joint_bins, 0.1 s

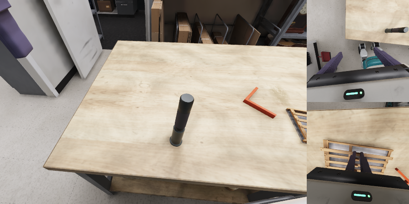R joints 79 97 -88 57 96 -84 -16, 247 -757 56, 0 0 -100, 41 91 0, 17. L joints 141 40 -91 97 136 -115 67, 325 184 415, 0 1 -100, 0 -100 -1, 128. Torso joints 278. Base. Camera 148 -13 485, 66 -11 -74, -16 -99 0

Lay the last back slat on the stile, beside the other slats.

127 129 126 129 130 131 127 0 128 128 128 128 128 128 128 255 128 128 128 128
